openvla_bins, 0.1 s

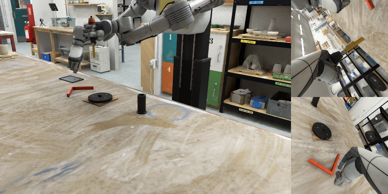R -408 -147 1383, -23 86 46, -1 47 -88, 0, tips 18 39 122, 19 63 124, 7 47 80, -11 43 71. L -270 -282 1065, -34 38 -86, 94 8 -34, 0, tips 22 -64 115, 22 -41 73, 6 -40 72, -10 -37 66. Base. Camera 457, 1 -94 -35

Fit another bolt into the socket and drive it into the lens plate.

126 125 130 132 115 126 0 128 128 128 128 128 128 128 128 128 128 128 128 128 128 128 128 128 128 0 128 128 128 128 128 128 128 128 128 128 128 128 128 128 128
